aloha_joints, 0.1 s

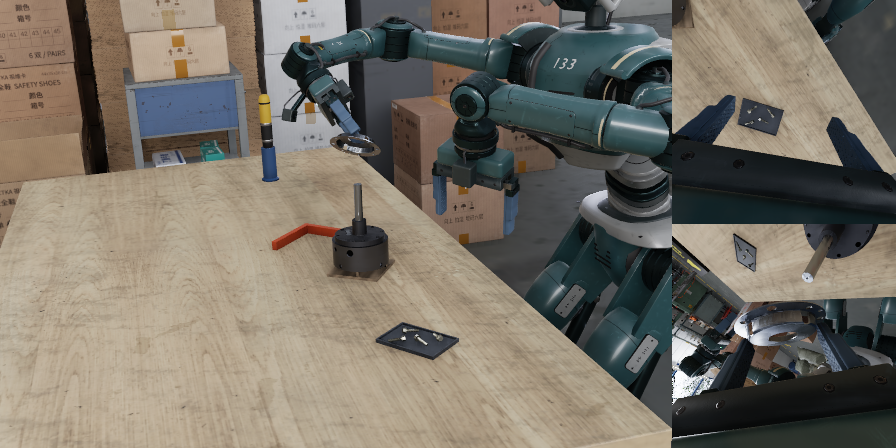R joints 104 38 -103 77 -29 81 46, 474 -96 271, -36 68 -64, -36 -73 -58, 75. L joints 95 69 -85 116 -72 91 -91, 377 257 207, -8 -23 -97, -65 75 -13, 110. Torso joints 337. Base. Camera 886 1498 660, -21 -92 -32, -97 24 -6
[1.661, 1.205, -1.486, 2.031, -1.253, 1.587, -1.591, 1.00, 1.808, 0.671, -1.790, 1.351, -0.499, 1.414, 0.805, 0.69, 0.337, 0.000, 0.000, 0.000]

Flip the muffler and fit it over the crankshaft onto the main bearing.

[1.690, 1.235, -1.505, 2.096, -1.397, 1.677, -1.566, 1.00, 1.825, 0.581, -1.895, 1.178, -0.463, 1.513, 0.988, 0.54, 0.337, 0.000, 0.000, 0.000]
